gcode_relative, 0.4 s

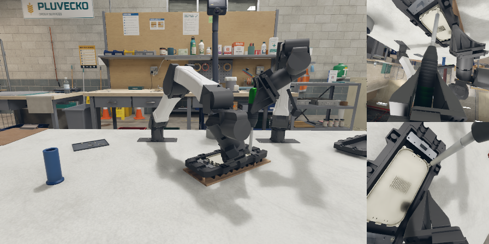R 394 37 56, -22 55 -81, 22 83 51, 2. L 332 81 200, -12 -81 -57, 98 -17 3, 35. Camera 1019 -143 312, -97 -3 -22, -3 100 0

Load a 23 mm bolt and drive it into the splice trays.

T1 G91 G1 X0.0 Y0.0 Z0.0 A0.0 B0.0 C0.0 S1.6
T2 G91 G1 X2.1 Y-0.8 Z-7.4 A0.4 B1.2 C0.0 S25.2
